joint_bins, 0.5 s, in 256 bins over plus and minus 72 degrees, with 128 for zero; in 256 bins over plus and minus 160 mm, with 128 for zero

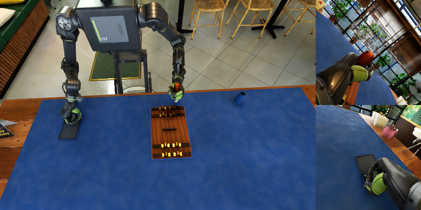R joints 3 23 -18 121 -7 -91 74, 436 -245 15, 19 18 -97, 68 -74 0, 0, tips 18 43 106, 19 52 107, 7 45 62, -10 43 56, -22 42 51. L joints -31 29 12 123 -29 8 146, 407 274 177, 64 -77 5, -76 -64 -13, 0, tips 35 -64 102, 20 -37 68, 6 -36 68, -9 -32 63, -21 -30 61. Torso joints 390. Base. Camera 860 225 824, -53 0 -85, 4 100 -2

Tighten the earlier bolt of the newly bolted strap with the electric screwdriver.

128 128 128 128 128 128 128 0 128 128 128 128 128 128 128 128 128 128 128 128 128 128 128 128 128 128 127 128 129 128 0 128 128 128 127 128 128 128 128 128 128 128 128 128 128 128 128 128 128 128
